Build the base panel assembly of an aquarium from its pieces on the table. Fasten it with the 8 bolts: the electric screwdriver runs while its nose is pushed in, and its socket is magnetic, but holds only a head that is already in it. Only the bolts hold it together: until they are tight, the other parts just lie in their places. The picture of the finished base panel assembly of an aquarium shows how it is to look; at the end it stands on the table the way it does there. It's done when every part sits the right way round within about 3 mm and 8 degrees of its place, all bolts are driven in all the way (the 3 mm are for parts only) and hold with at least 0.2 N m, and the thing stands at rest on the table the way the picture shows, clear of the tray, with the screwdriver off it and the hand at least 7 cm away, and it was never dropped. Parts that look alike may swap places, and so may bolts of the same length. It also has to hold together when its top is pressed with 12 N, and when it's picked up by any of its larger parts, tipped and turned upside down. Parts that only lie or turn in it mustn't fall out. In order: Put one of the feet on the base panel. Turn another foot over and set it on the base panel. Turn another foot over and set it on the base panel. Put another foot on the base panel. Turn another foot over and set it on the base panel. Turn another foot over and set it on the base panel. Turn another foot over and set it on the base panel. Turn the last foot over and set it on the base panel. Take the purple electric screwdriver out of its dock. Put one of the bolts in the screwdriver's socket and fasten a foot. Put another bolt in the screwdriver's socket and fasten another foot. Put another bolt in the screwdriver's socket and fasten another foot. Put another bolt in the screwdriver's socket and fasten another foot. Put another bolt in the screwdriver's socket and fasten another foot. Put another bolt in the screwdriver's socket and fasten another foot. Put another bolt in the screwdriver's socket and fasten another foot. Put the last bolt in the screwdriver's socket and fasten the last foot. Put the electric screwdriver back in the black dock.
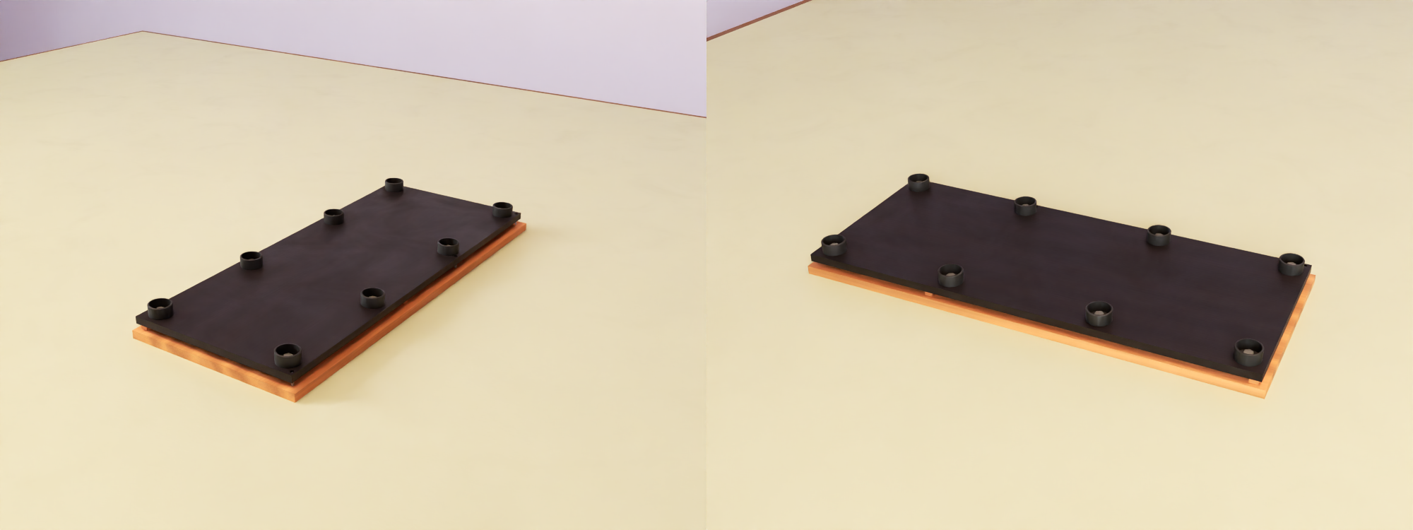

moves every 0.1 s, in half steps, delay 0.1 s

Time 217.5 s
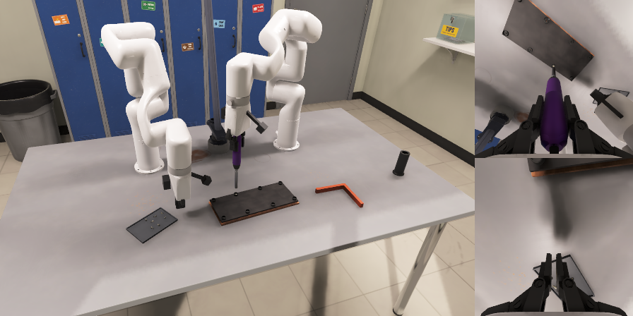C533 R450691474490599508530510405007e414565539 L501646499501600501448501415030e555566588

R428498488482510536500
R432500486481510534500
R436504486481510532500
R447514489486508527500
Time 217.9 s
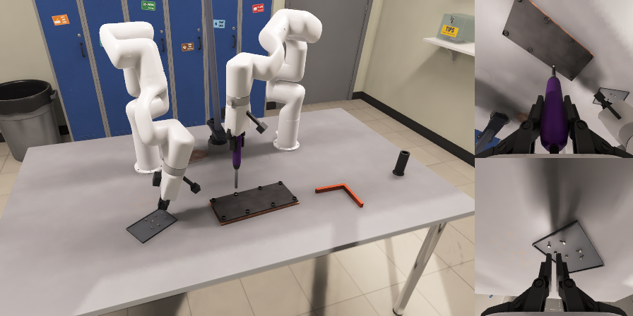C533 R435691472466594497520505402007e413565539 L501646499501600501448501415030e555566588

R461522493491504519500
R477524497494502513500
R490518499
R498512501
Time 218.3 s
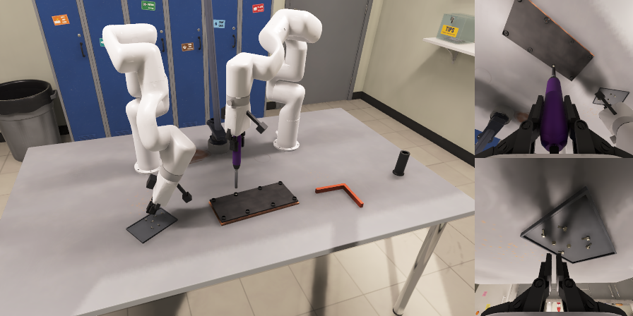C533 R427695470453588492516500401007e416566536 L501646499501600501448501415030e555566588

hold
hold
R500500500
hold
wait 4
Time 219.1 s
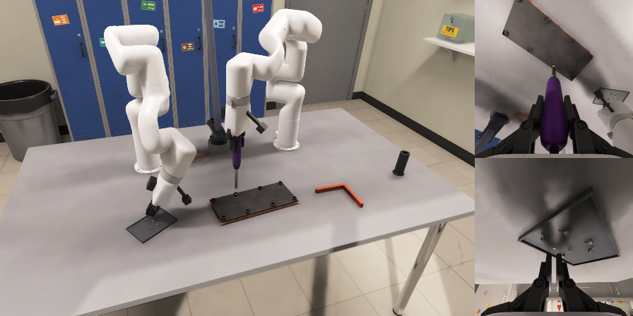C533 R427696470452587492516499401007e417566535 L501646499501600501448501415030e555566588

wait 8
R499504498
R499508498
R499512498
R499512498
R498508501
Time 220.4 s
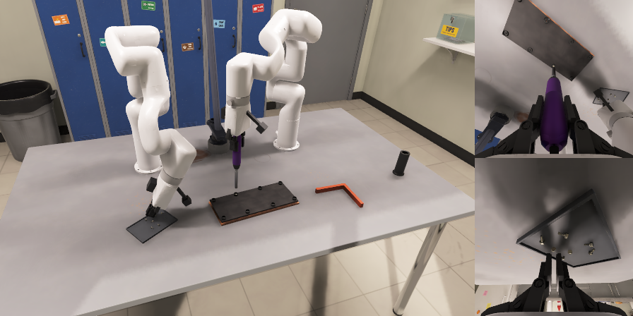C533 R427698470452587492516499401007e419567534 L501646499501600501448501415030e555566588

R500504500
hold
R501502502
R501502502500500500495
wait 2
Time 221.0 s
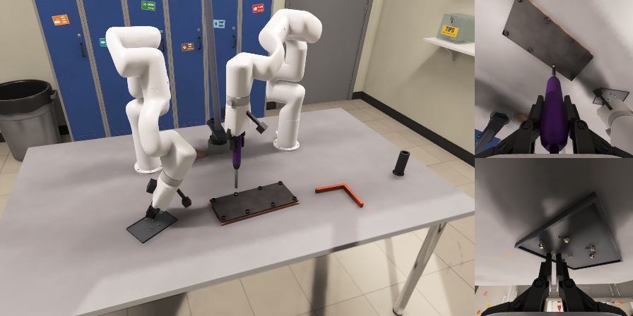C533 R427699470452587492516499401006e419567533 L501646499501600501448501415030e555566588

hold
R500498500
hold
R500502500
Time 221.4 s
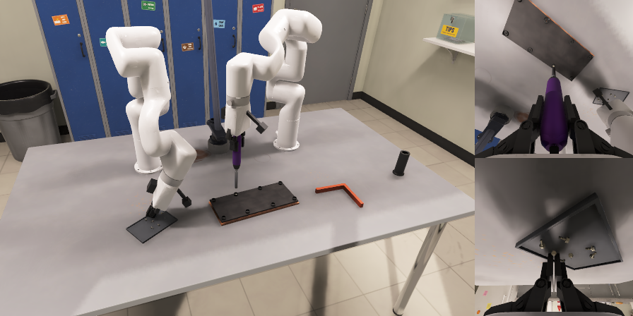C533 R427699470452587492516499401002e419567533 L501646499501600501448501415030e555566588

hold
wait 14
R498500501 L499496498500498500500
R500492500 L496488493500496500500
R503484501502500499500 L490478483500492500500
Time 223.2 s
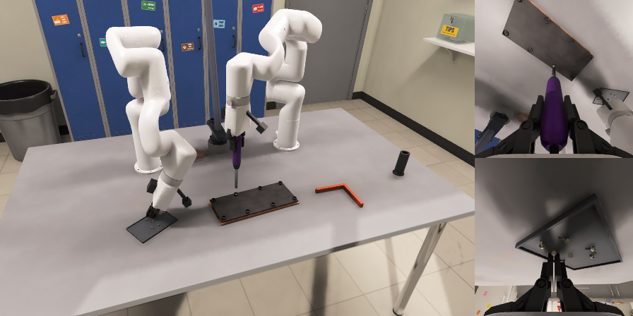C533 R427699470452587492516499401002e419567533 L501646499501600501448501414030e555566588

R512474497505498493500 L479466464498484501500
R524474498510494489500 L469458446498478501500
R537478497516492484500 L463456436499474498500e462524443
R547486501520490479500 L465462440499474498500
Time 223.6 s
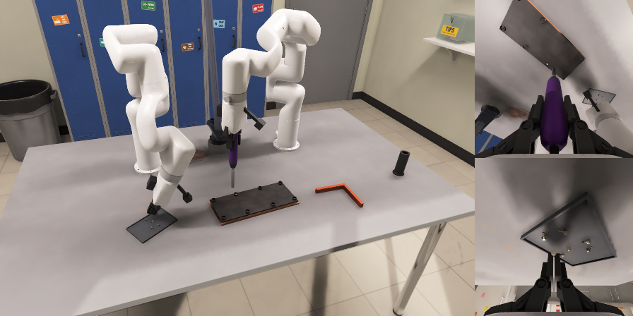C533 R429695470456590494518502402002e416566536 L497640492500600500458500409030e552567582

R552488498523488475500 L471472454500480500500
R557492499523486472500 L485480470498486501500
R561492497524486470500 L493490483
R558494496524486470500 L497498495
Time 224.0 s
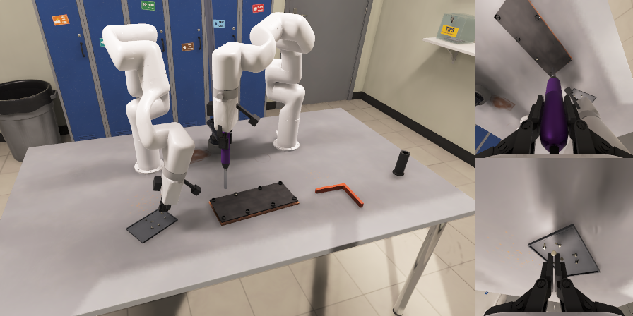C533 R440692470472596505528513405002e416566536 L491634482501600500472501404030e546572573

R559492498521486469500
R557492502521486469500
R556490497520486467500
R556492497520486467500 L500498500
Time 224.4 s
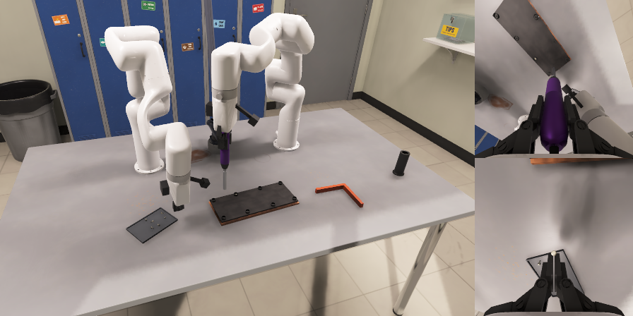C533 R452690469492598518541520411002e419567533 L491634481501600500473500404030e545572573

R557492499519486468500e523510480
R557492499518486467500
R559492498517486465500
R556492497515486466500
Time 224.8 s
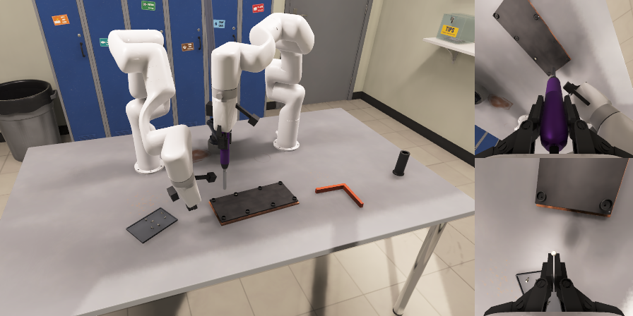C533 R463688469512594531555520419002e423569529 L491634481501600500473500404030e545572573

R557492499515486466500
R556492497515488466500
R557492499514488464500
R556490500512490465500
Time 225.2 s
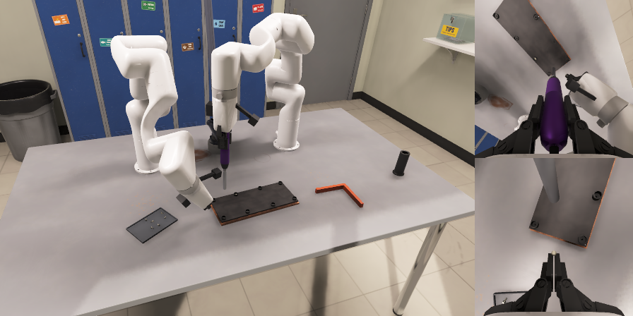C533 R475687468530585542567513427002e426572522 L491634481501600500473500404030e545572573

R553490504511492468500
R550490510510494473500
R543492519508494482500
R535494521503496489500
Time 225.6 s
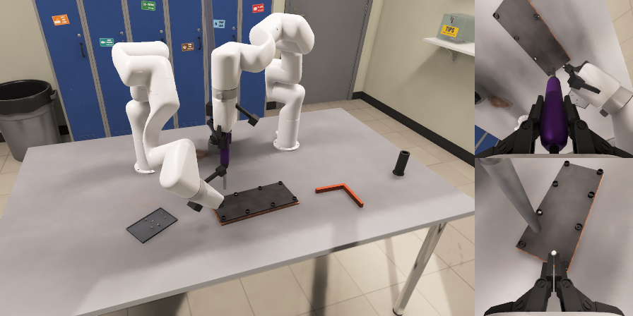C533 R487685468545573551573502432002e428576516 L491634481501600500473500404030e545572573

R524496518501500495500
R514498515
hold
hold
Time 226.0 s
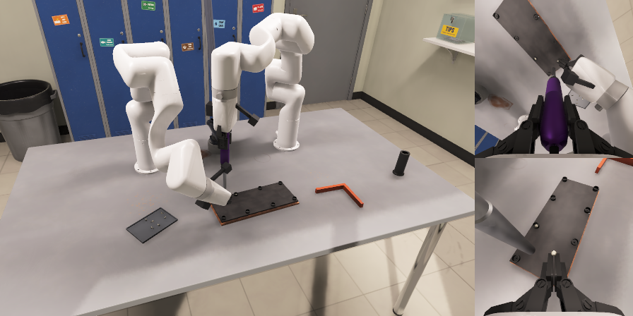C533 R492684472548570553574500433002e429576517 L491634481501600500473500404030e545572573

R500500500
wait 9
R498500501
R494500506500498500500
R488500512500496500500
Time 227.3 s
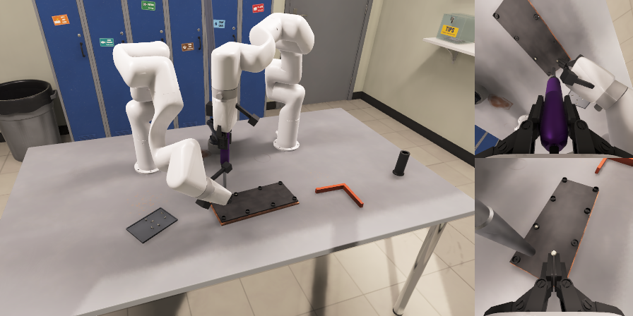C533 R492684473548570553574500433002e429576517 L491634481501600500473500404030e545572573

R481498516500494500500
R476498519500494500500
R481496516
R486498515
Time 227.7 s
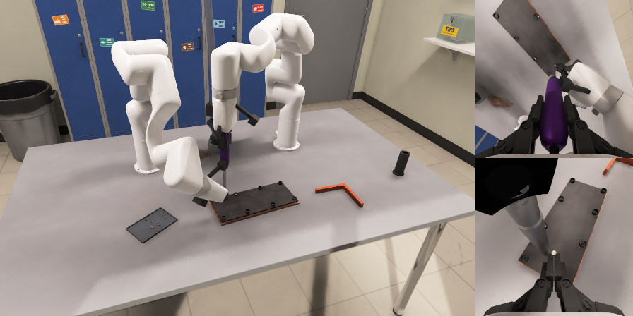C533 R488683476546570554577499436002e427574519 L491634481501600500473500404030e545572573

R493496508
R497496502
hold
R502496499
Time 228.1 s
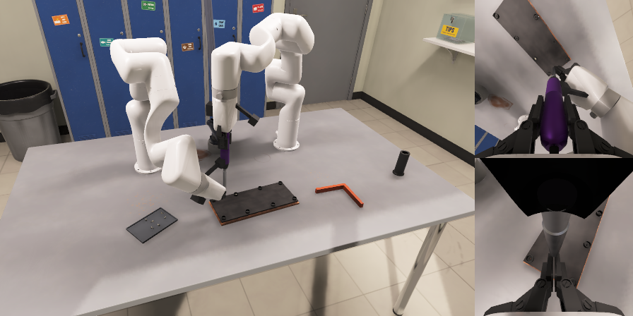C533 R487683477546570554577499436002e426573520 L491634481501600500473500404030e545572573

hold
R500496500
R500496500
R500494500
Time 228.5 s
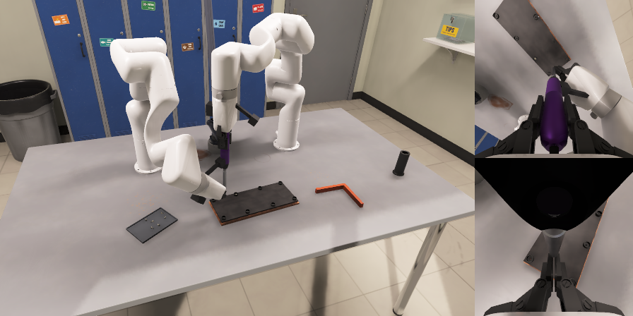C533 R487682477546570555577499436002e426573520 L491634481501600500473500404030e545572573

hold
hold
hold
hold
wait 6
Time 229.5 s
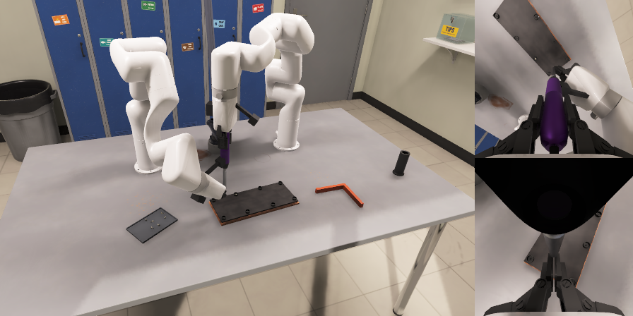C533 R487682477546570554577500436002e425573521 L491633481501600500473500404030e545572573

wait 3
R500500500500500500514
R500500500500500500504
hold
R494502494
R489508490
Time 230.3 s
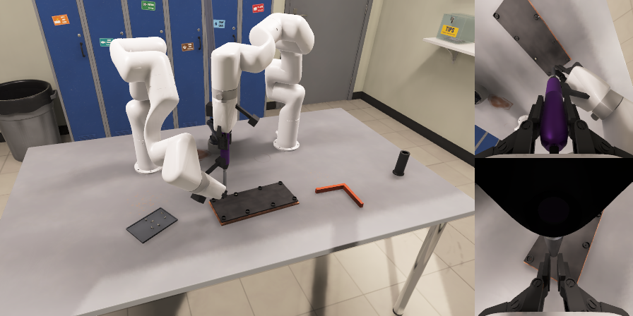C533 R487681477546570554577499436010e425573521 L491634481501600500473500404030e545572573

R487520486498502501500
R489532490498502504500 L498498501
R492542493496504505500 L492500507
R495550499496506505500 L483504515
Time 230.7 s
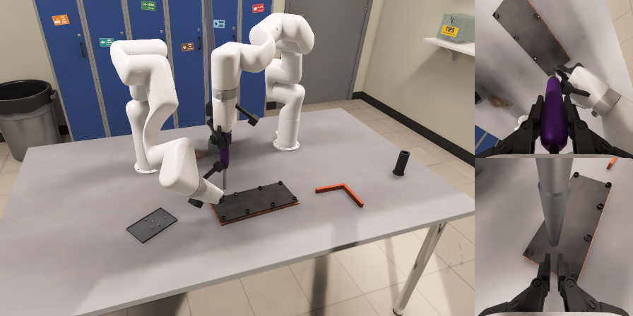C533 R485686475545572553576500435010e426574519 L491634482501600500473500404030e545572573

R500548504497504502500 L471514522
R503538505497502502500 L467526526
R502522503 L468540528
R501512502 L469546527
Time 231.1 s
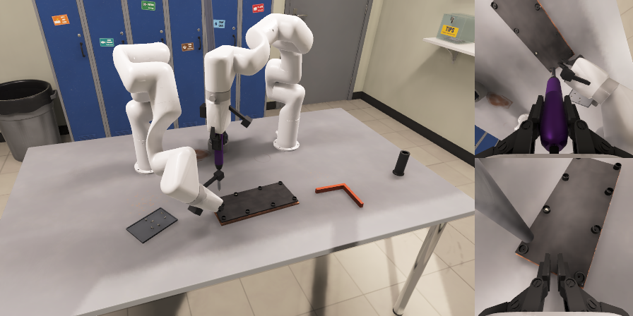C533 R485695475545574550574500433010e429576516 L485638486501600500473500404030e545572574

L475550521
L484546512
L491536505
L496528505
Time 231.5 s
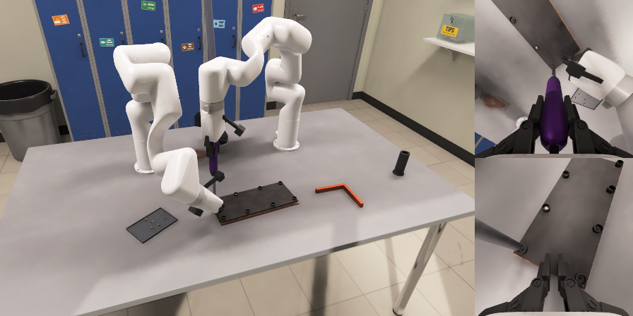C533 R485696475545574550574500433010e429577516 L480648490501600500473500404030e544572575

L501516502
L502506499
hold
L500500500
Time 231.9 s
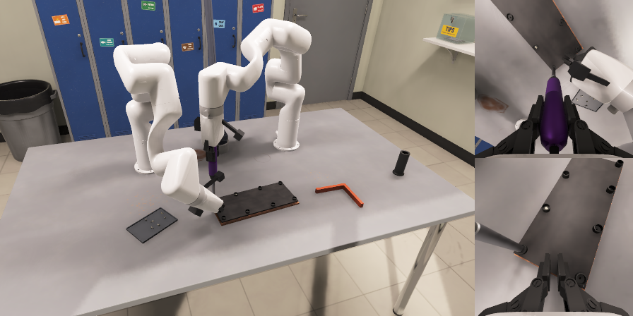C533 R485696475545574550574500433010e429577516 L480651490501600500473500404030e543572574

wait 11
R500502500
R500504500 L500500500
L500502500
L500504500
L500504500
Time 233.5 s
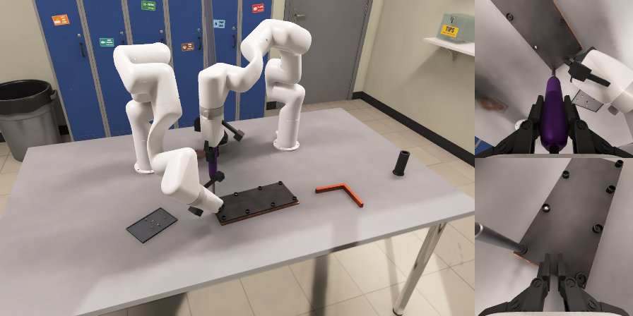C533 R485696475545574550574500433010e429577516 L480652490501600500473500404030e543572574

L498504501
hold
hold
hold
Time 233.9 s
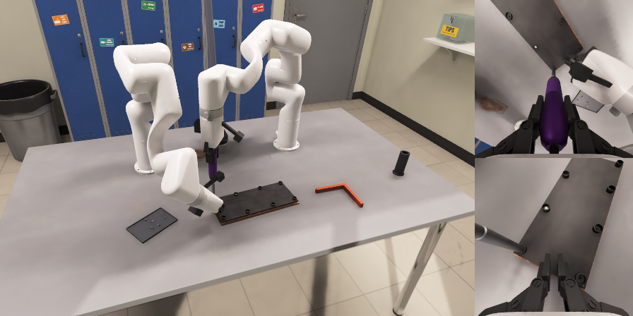C533 R485696475545574550574500433010e429577516 L480653490501600500473500404030e543572574

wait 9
R500506500
L502500499
hold
L500502500
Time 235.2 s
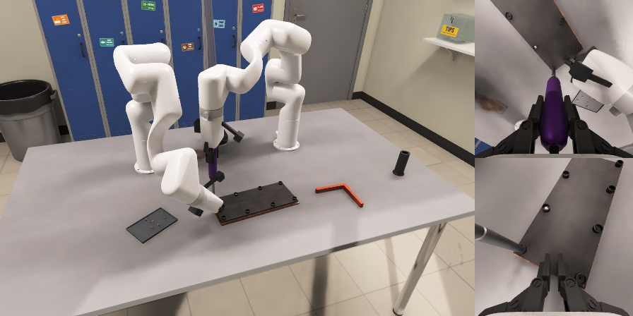C533 R485696475545574550574500433010e429577515 L480653490501600500473500404030e543572574

L500502500
L499504503
hold
hold
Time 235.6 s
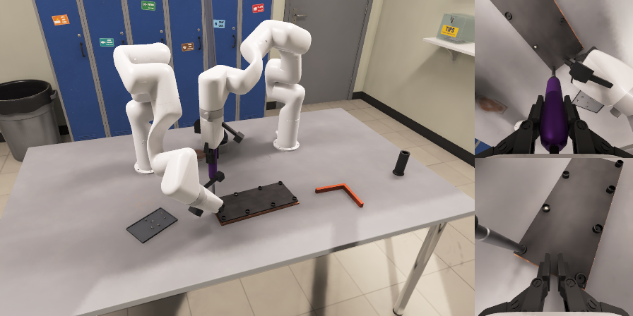C533 R485696475545574550574500433010e429577515 L480653490501600500473500404030e543572574

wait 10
L500504500
L500508500
L500510500
L502512499
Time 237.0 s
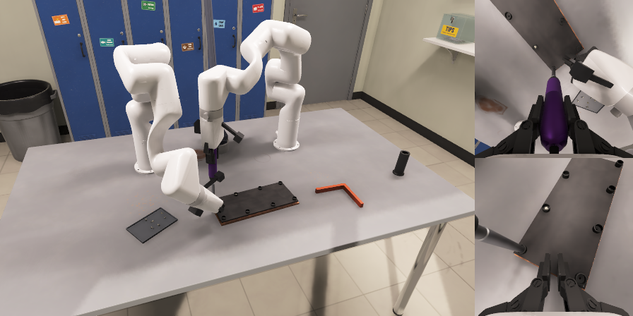C533 R485696475545574550574500433010e429577515 L480654490501600500473500404030e543572574

hold
L500510500
hold
hold
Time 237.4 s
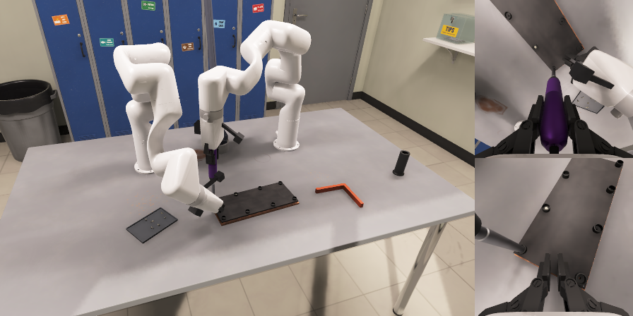C533 R485696475545574550574500433010e429577515 L480654490501600500473500404030e543572574

hold
hold
hold
hold
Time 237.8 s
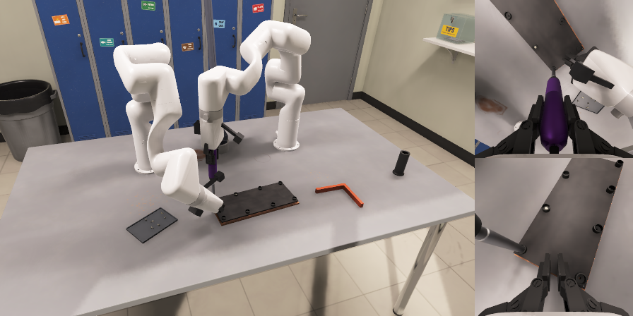C533 R485696475545574550574500433010e429577515 L480654490501600500473500404030e543573574

hold
hold
hold
L500510500
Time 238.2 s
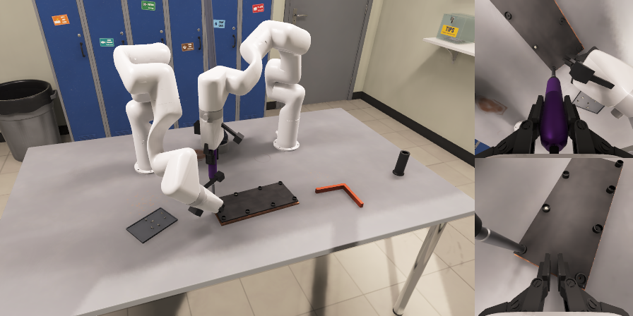C533 R485696475545574550574500433010e429577515 L480654490501600500473500404030e543573574

hold
hold
hold
hold
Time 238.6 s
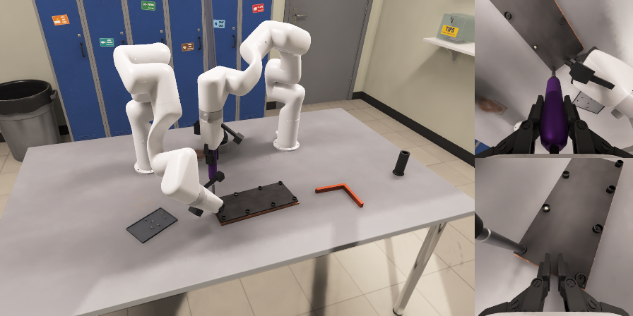C533 R485696475545574550574500433010e429577515 L480654490501600500473500404030e543573574

hold
hold
hold
hold
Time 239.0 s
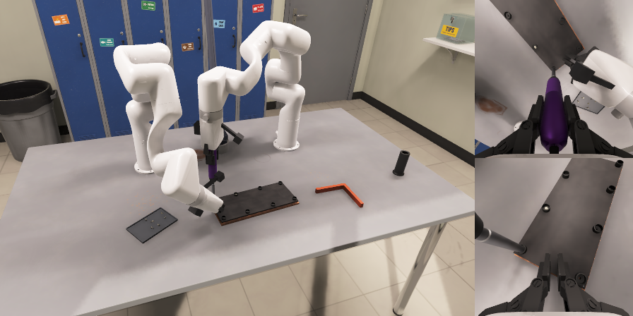C533 R485696475545574550574500433010e429577515 L480654490501600500473500404030e543573574

hold
hold
L501510502
hold
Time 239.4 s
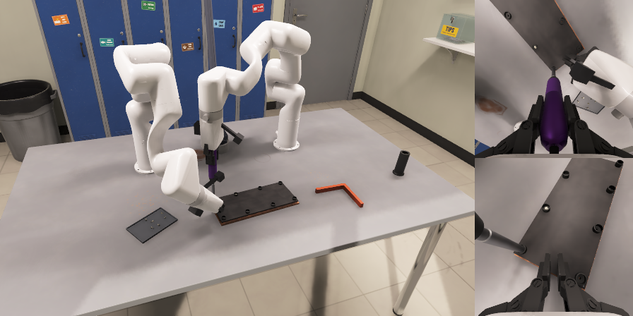C533 R485696475545574550574500433010e429577515 L480655490501600500473500404030e543573574

hold
L500508500
hold
hold
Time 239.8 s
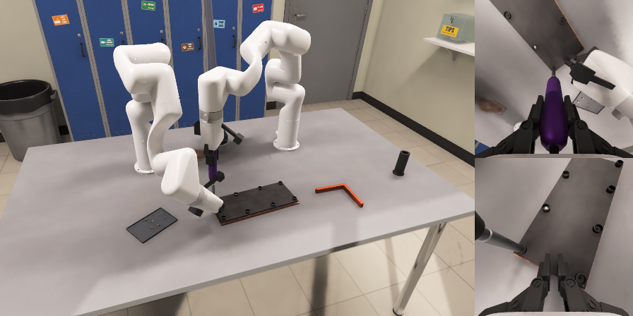C533 R485696475545574550574500433010e429577515 L480655490501600500473500404030e543573574

hold
hold
hold
hold
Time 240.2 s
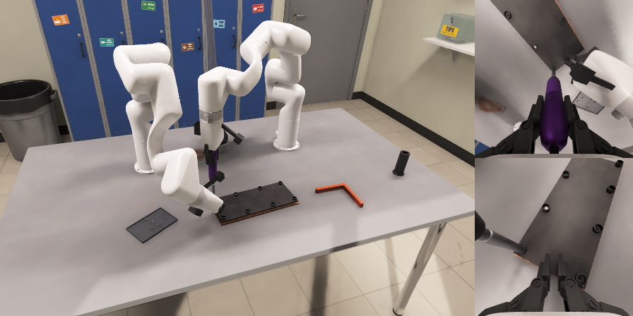C533 R485696475545574550574500433010e429577515 L480655490501600500473500404030e543573574

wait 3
L500506500
L501500502
L501494502
L501494502
L500492500
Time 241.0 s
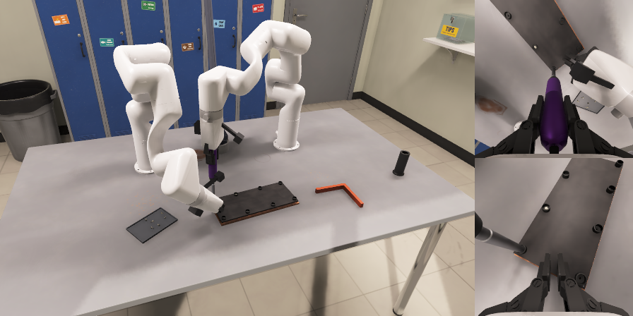C533 R485696475545574550574500433010e429577515 L480654490501600499473500404030e543572574

L499490498
L499484498
L499474498
L500468500
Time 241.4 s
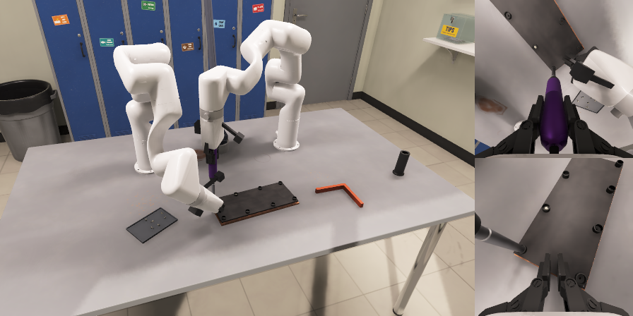C533 R485696475545574550574500433010e429577515 L480653490501600500473500404030e543572574

L500464500
L500464500
L500478500
hold
